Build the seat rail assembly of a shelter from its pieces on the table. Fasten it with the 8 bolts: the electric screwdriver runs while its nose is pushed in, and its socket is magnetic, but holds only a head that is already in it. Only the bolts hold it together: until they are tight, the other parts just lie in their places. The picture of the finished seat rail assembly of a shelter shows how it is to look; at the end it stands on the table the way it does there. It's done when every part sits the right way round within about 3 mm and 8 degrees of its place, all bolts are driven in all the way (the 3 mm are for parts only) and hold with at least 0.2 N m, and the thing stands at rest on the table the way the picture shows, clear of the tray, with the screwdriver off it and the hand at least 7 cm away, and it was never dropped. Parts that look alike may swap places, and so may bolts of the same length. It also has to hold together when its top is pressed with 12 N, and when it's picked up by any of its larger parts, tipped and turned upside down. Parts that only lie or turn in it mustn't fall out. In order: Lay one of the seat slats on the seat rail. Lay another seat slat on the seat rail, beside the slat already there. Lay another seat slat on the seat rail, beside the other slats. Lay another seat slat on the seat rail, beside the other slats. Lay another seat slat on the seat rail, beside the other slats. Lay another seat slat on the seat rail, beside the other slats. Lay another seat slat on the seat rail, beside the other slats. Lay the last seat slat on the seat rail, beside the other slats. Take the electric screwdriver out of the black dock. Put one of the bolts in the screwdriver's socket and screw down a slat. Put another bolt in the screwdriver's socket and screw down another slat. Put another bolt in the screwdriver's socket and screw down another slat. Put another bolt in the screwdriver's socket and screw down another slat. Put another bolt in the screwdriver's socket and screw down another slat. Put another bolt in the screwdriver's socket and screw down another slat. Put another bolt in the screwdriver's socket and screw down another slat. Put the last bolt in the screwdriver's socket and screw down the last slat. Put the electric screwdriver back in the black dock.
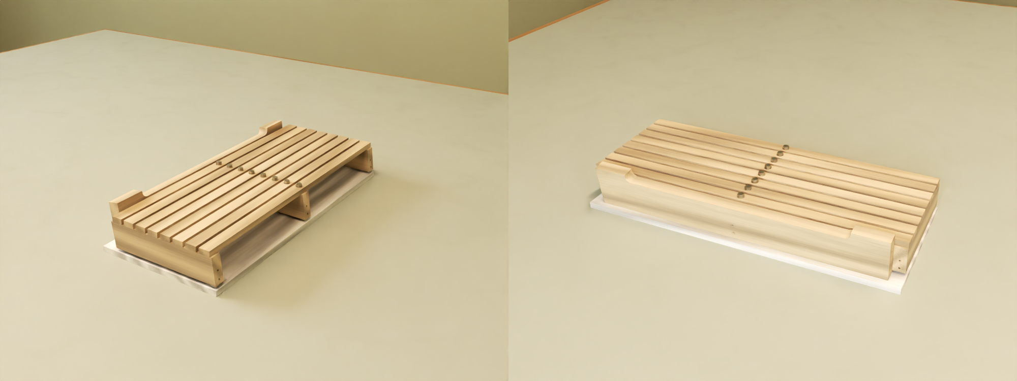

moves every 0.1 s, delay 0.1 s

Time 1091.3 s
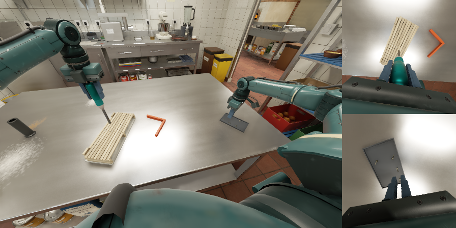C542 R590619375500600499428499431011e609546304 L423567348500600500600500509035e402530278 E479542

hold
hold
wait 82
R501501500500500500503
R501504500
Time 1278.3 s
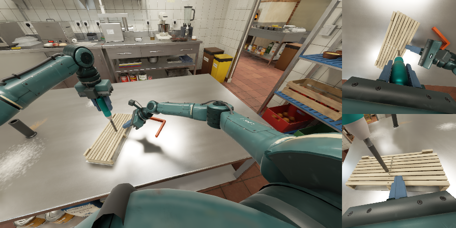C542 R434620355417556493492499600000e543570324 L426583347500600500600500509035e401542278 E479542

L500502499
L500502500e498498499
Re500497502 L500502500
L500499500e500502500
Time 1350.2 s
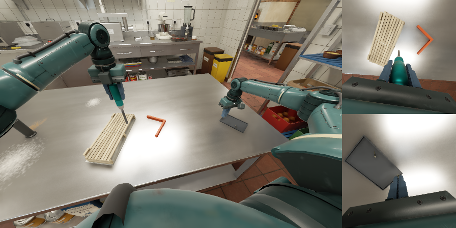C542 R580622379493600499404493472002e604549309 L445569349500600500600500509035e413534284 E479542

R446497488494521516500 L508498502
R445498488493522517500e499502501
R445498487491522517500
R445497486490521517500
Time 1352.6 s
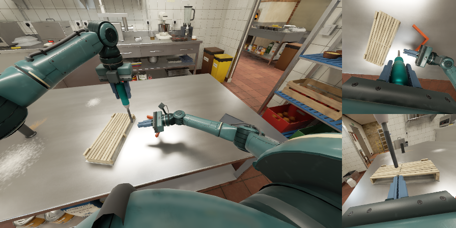C542 R456611350402516492492500600002e569588312 L450568350500600500600500509035e417534285 E479542

R496499500
hold
R500500500
hold
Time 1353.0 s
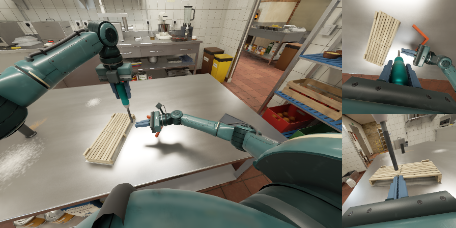C542 R453611350402516492492500600002e568588312 L450568350500600500600500509035e417534285 E479542

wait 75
R496499499
R493498499
R492497499
R494496499
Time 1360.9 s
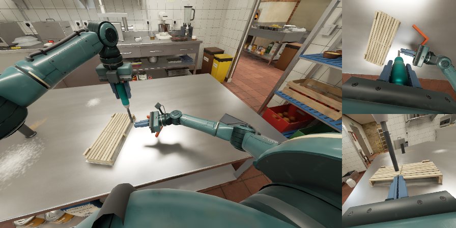C542 R452610349402516492492500600002e567588312 L450568350500600500600500509035e417534285 E479542

R495497498
R497497499
hold
R499498500
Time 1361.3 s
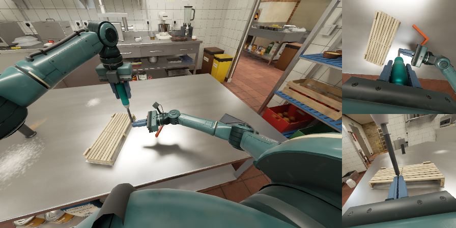C542 R450609349402516492492500600002e566587313 L450568350500600500600500509035e417534285 E479542

R500498499
R500499498
R501499499
R502499499
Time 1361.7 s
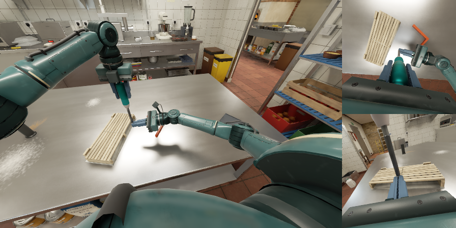C542 R450609349402516492492500600002e566587313 L450568350500600500600500509035e417534285 E479542

R502499500
R501499501
R501499502
R500499502
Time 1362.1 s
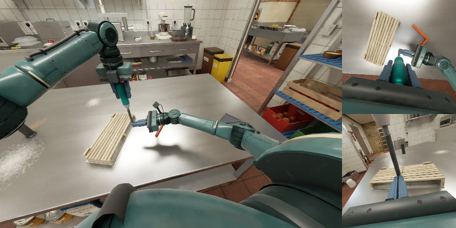C542 R450609349402516492492500600002e566587313 L450568350500600500600500509035e417534285 E479542

R499499502
R498498501
R498498500
R498498499
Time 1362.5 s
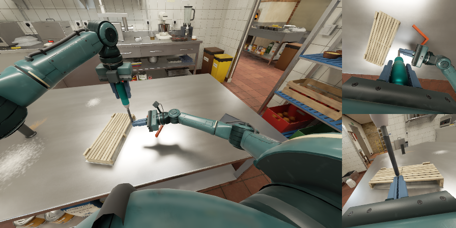C542 R450609349402516492492500600002e566587313 L450568350500600500600500509035e417534285 E479542

R499499498
R500499498 L501500500500501500500
R501499498500500501500 L501501500500506499500
R501499499 L500500500501514499500
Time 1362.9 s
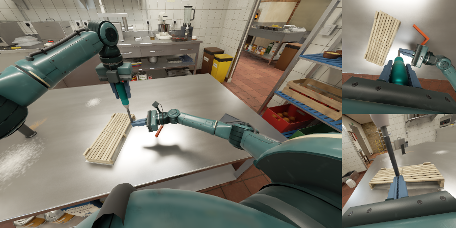C542 R450608349402516492492500600002e566587313 L450568350499600500600501508035e417533285 E479542

L499500501501525500500
R501499500 L500499501501533500500
R501500500 L500500501500537501500e499496499
R500499501 L500500501501531501500
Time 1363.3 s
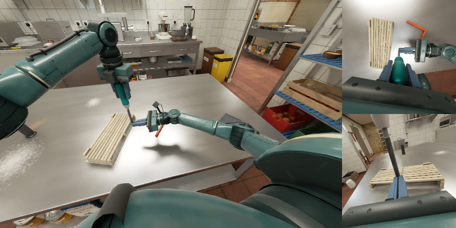C542 R450608349402515492492500600001e566587313 L450568350500600500597500475035e417534285 E479542

L499499501501506501500
R499500500 L499500500501481500500
L500499500501467500500
R499499499 L500499500501463500500
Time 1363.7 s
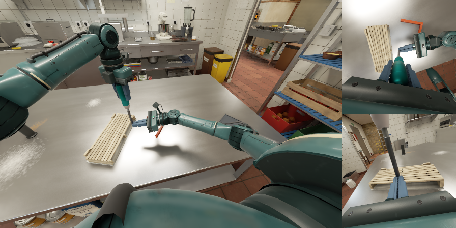C542 R450609349402515492492500600002e565587313 L450569350500600500593500463035e416534285 E479542

L500499500500462500500
R500500498 L500500500500462499500e500499499
R501500499 L501500500501462499500
L500499501501462499500
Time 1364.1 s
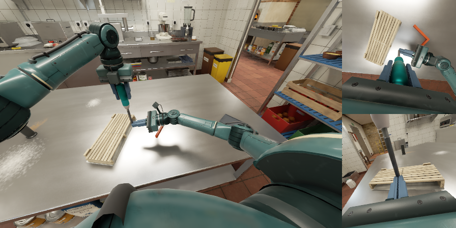C542 R450608349402515492492500600001e566587313 L450569350499600499598501518035e417534285 E479542

R501498500 L500498501501464500500
R501499500 L500500500501471499500
L500501500501494500500
R500499501 L499500500501517500500
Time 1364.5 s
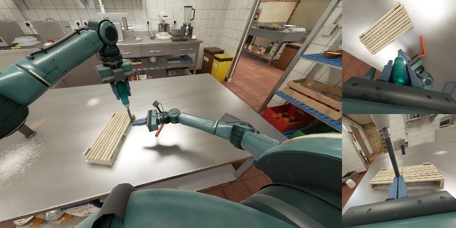C542 R450607349402516492492500600001e566586313 L450567349500600500578500563035e417533285 E479542

L499500500501529500500
R499499500 L499500500500532501500e498497499
L500500500500531501500
R500498500 L501500500500527501500
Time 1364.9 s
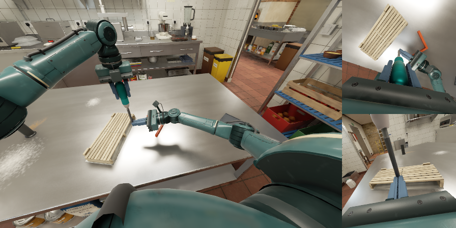C542 R450608349402516492492500600001e566587313 L450568350501600500594499534035e416534285 E479542

L501501500500516500500
L500500500500506500500
hold
hold
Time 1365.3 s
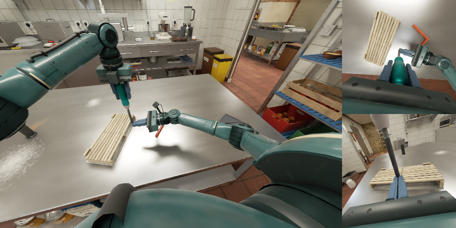C542 R450609349402516492492500600001e566587313 L450569350500600500600500508035e416534285 E479542

hold
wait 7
R500500500
R500501500
R500502499
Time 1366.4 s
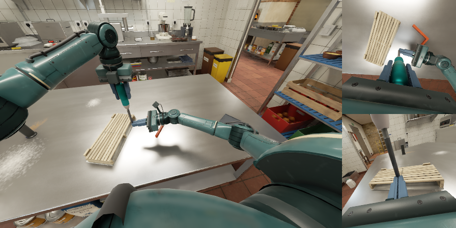C542 R450609349402516492492499600001e566587313 L450569350500600500600500508035e416534285 E479542

R500503499
hold
hold
R501501500
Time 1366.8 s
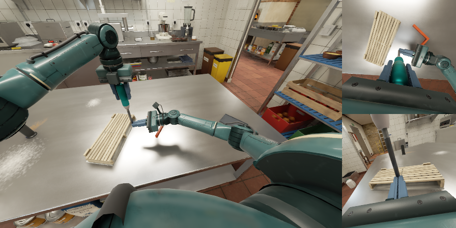C542 R450609349401515492492499600001e565588313 L450569350500600500600500509035e416535285 E479542

hold
hold
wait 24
R500500500500500500514
R500501500500500500513
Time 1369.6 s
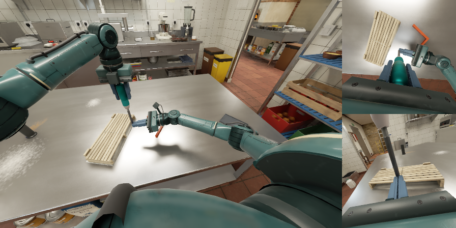C542 R450609349401515492492500600001e565588313 L450569350500600500600500509035e416535285 E479542

hold
hold
hold
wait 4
L498499499
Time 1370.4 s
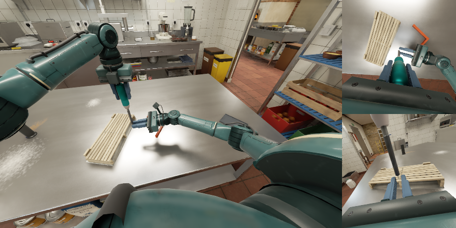C542 R450610349401515492492500600014e565588313 L450569350500600500600500508035e416534285 E479542

L495500499
R501500500 L487501498
R502501500 L479503497
R502502501500500498500 L470507496
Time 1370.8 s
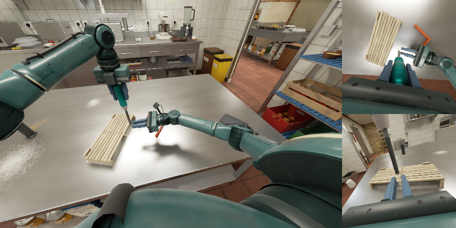C542 R450610349401515492492500600014e565588312 L446570349500600500600500508035e414535285 E479542

R500502503500500495486 L466511496
R493502507501500489500 L468514496
R485504511501500483500 L475516496e482507490
R478505514502500479500e473458530 L485517497
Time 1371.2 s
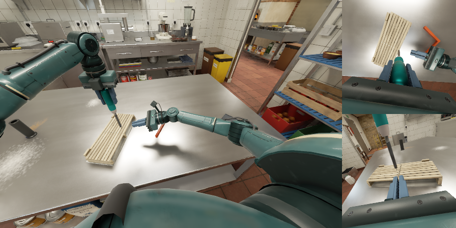C542 R449611351404526492492500600000e565584316 L433575348500600500600500508035e406539281 E479542

R475507516502500478500 L494516499e493507496
R477511513501500482500 L499513499
R481511509501500488500 L500506500
R486516502501500493500 L500504499
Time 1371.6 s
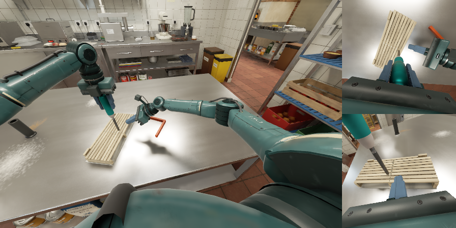C542 R439614357415552492491500600000e551568325 L430581347500600500600500508035e402541279 E479542

R488514501501501497500
R492512499
R495507499
R498503500
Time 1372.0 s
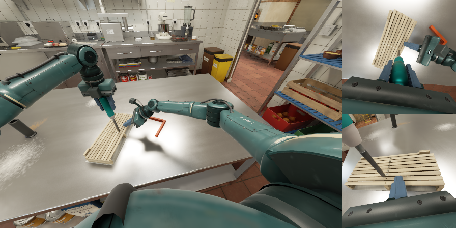C542 R434620357417555493492500600000e542569325 L430582347500600500600500508035e402542278 E479542

hold
hold
hold
R500500500
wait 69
L500500500
L500502501
L500503501
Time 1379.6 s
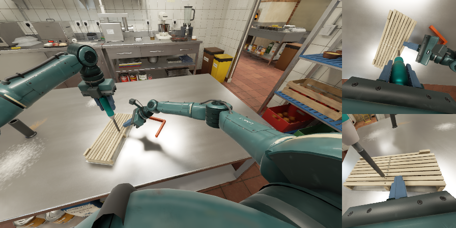C542 R434620357417555494492500600000e542569324 L430582347500600500600500508035e402542278 E479542

L500502500
L500501500
L500501500
L500502500
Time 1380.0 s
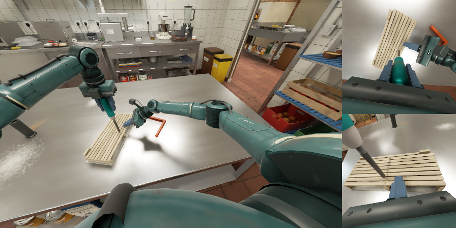C542 R434620357417555494492500600000e542569324 L430583347500600500600500508035e402542279 E479542

L500502500
L499502500
L500502500
L500502500
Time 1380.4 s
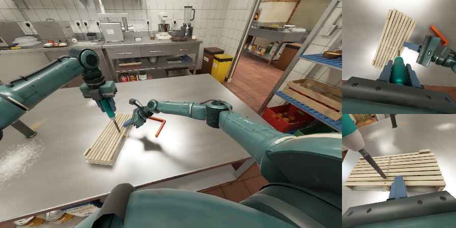C542 R434620357417555494492500600000e542569324 L430584347500600500600500508035e402543278 E479542

hold
L500501500
hold
L500501500
